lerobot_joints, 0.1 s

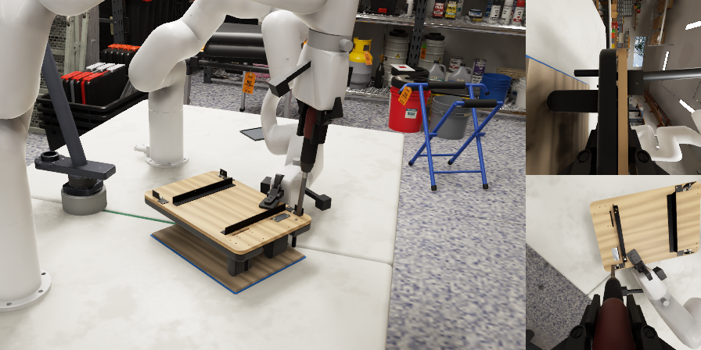R joints 34 18 -5 85 3 83 161, 526 -46 284, -9 -1 -100, -74 67 6, 33. L joints 8 40 7 122 94 83 -72, 448 -19 83, -13 -99 -2, -1 -2 100, 24. Camera 670 -1010 610, -22 89 -40, 96 26 5
{"right_j1.pos": 34.2, "right_j2.pos": 17.5, "right_j3.pos": -4.6, "right_j4.pos": 84.6, "right_j5.pos": 3.3, "right_j6.pos": 82.6, "right_j7.pos": 161.4, "right_grip.pos": 38, "left_j1.pos": 8.4, "left_j2.pos": 39.6, "left_j3.pos": 6.6, "left_j4.pos": 122.0, "left_j5.pos": 94.1, "left_j6.pos": 82.7, "left_j7.pos": -72.4, "left_grip.pos": 27}

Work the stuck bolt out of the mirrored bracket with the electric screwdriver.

{"right_j1.pos": 34.3, "right_j2.pos": 17.3, "right_j3.pos": -4.6, "right_j4.pos": 85.0, "right_j5.pos": 3.3, "right_j6.pos": 82.0, "right_j7.pos": 161.4, "right_grip.pos": 1, "left_j1.pos": 9.2, "left_j2.pos": 39.3, "left_j3.pos": 6.6, "left_j4.pos": 122.4, "left_j5.pos": 94.2, "left_j6.pos": 81.0, "left_j7.pos": -72.2, "left_grip.pos": 0}
